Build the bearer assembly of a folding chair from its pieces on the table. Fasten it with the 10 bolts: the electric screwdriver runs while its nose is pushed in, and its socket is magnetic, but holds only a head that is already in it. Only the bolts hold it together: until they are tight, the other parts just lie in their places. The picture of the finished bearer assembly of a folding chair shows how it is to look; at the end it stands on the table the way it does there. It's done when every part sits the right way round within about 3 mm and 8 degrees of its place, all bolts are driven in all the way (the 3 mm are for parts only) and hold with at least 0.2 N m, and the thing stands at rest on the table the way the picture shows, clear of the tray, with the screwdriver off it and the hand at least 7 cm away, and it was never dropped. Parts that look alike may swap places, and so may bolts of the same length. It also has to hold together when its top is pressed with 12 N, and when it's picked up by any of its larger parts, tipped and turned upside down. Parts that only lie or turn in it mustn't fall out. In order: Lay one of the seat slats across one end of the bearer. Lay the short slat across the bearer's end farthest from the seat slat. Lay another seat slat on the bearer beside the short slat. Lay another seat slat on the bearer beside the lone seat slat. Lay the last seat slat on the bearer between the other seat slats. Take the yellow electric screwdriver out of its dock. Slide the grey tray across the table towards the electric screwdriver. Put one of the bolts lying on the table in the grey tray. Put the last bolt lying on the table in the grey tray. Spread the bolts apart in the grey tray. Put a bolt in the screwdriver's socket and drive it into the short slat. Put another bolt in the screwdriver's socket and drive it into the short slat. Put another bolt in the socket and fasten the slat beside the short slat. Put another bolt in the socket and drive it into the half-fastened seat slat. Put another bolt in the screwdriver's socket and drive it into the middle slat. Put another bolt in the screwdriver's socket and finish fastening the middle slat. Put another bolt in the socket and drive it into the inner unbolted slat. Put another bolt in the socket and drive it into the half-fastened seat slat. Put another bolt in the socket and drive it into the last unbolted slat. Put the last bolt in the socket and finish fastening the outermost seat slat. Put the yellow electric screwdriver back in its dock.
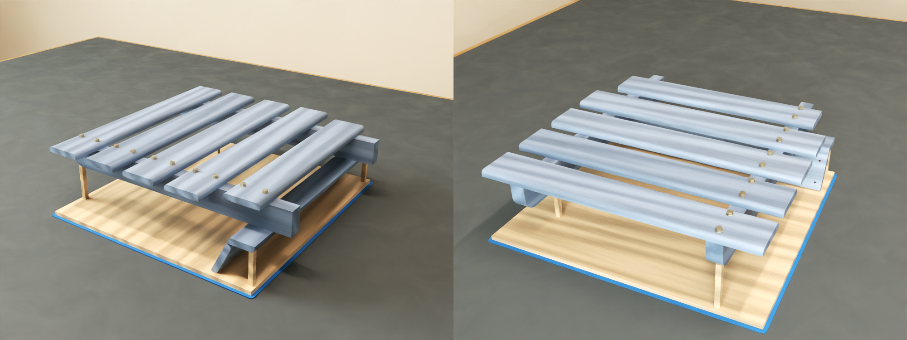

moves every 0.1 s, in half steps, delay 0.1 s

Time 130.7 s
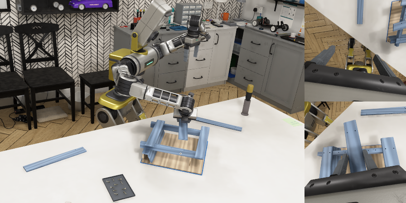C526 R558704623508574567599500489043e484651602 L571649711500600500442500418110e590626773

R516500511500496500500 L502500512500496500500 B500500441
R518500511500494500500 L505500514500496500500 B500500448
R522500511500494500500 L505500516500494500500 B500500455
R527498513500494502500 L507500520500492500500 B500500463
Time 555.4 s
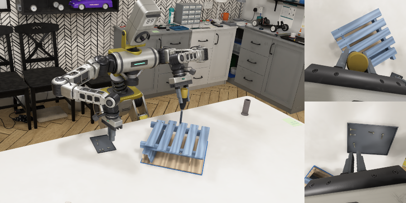C526 R471727605500600501433500574009e404671632 L559680629526590465419501441036e584640709

L500506500
L500506502
L500506500
L500508500
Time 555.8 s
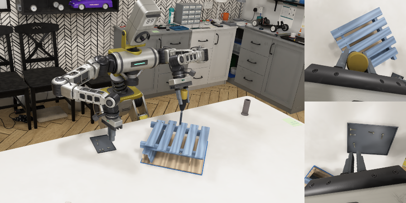C526 R471727605500600501433500574009e404671632 L559682629526590465419501441036e584641709

L498510500
L498514500
hold
L500510500
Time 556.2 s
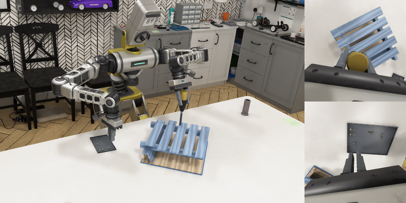C526 R471727605500600500433500574009e404671632 L559683629526590465419501441036e584641708

L500510500
hold
hold
hold
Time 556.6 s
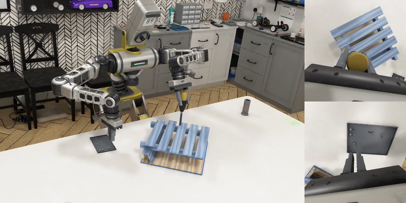C526 R471727605500600500433500574009e404671632 L559683629526590465419501441036e584641709

hold
R500500500
L500510500
L500512500
